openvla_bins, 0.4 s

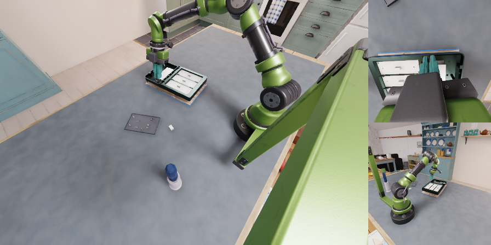R -136 -244 678, -12 71 69, -90 -38 23, 6. Camera 533, 0 -55 -84

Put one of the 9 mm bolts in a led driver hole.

140 85 162 119 161 186 9
